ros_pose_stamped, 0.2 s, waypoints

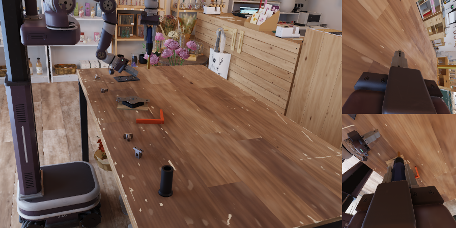R 512 -51 1094, 0 0 -100, 86 -50 0, 33. L 478 82 862, 84 -24 -49, 18 -73 66, 3. Base. Camera -36 -1694 1426, 36 84 -40, 93 -36 7
right_pose: {position: {x: 0.5120, y: -0.0509, z: 1.0941}, orientation: {x: 0.867, y: 0.498, z: 0.001, w: 0.001}}
right_gripper: {position: 0.0325}
left_pose: {position: {x: 0.4780, y: 0.0818, z: 0.8620}, orientation: {x: 0.825, y: 0.249, z: 0.428, w: 0.272}}
left_gripper: {position: 0.0026}
base: {forward: 0.0000, left: 0.0000, turn_left: 0.000}

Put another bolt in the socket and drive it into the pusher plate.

right_pose: {position: {x: 0.5118, y: -0.0507, z: 1.0954}, orientation: {x: 0.867, y: 0.498, z: 0.001, w: 0.001}}
right_gripper: {position: 0.0225}
left_pose: {position: {x: 0.4830, y: 0.0471, z: 0.8672}, orientation: {x: 0.820, y: 0.102, z: 0.500, w: 0.259}}
left_gripper: {position: 0.0004}
base: {forward: 0.0000, left: 0.0003, turn_left: 0.000}
